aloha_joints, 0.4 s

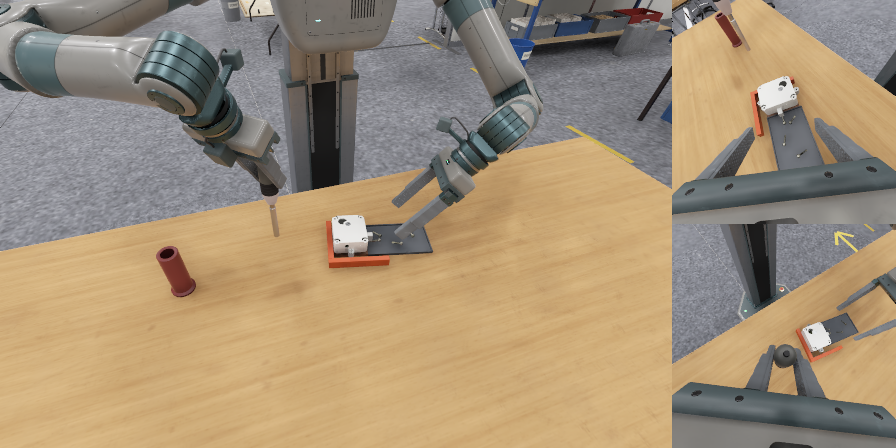R joints 68 58 -70 110 -71 92 96, 464 -262 216, -35 35 -87, 71 71 0, 32. L joints 36 27 -48 105 75 -81 119, 502 3 77, -15 -62 -77, -91 39 -14, 112. Torso joints 752. Base. Camera 994 -313 589, -69 23 -69, 32 95 0
[0.621, 0.464, -0.838, 1.827, 1.309, -1.415, 2.070, 0.87, 1.181, 1.015, -1.224, 1.920, -1.239, 1.600, 1.674, 0.25, 0.752, 0.000, 0.000, 0.000]

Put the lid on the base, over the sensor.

[0.550, 0.479, -0.774, 1.726, 1.409, -1.367, 2.095, 0.87, 1.182, 1.015, -1.223, 1.920, -1.238, 1.602, 1.674, 0.18, 0.752, 0.000, 0.000, 0.000]
